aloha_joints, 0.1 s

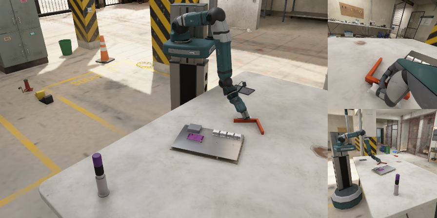R joints -55 68 101 -36 45, 377 504 20, -18 49 -86, 94 34 0, 0, tips 18 39 106, 19 52 108, 7 44 69. Torso joints 716. Base. Camera 1761 622 815, -80 -36 -48, -39 92 -4
[-0.952, 1.186, 1.765, -0.629, 0.791, 0.00, 0.018, 0.039, 0.106, 0.019, 0.052, 0.108, 0.007, 0.044, 0.069, 0.716, 0.000, 0.000, 0.000]

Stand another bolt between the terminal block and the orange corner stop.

[-0.953, 1.193, 1.757, -0.627, 0.791, 0.00, 0.018, 0.042, 0.104, 0.019, 0.049, 0.106, 0.007, 0.044, 0.068, 0.716, 0.000, 0.000, -0.001]
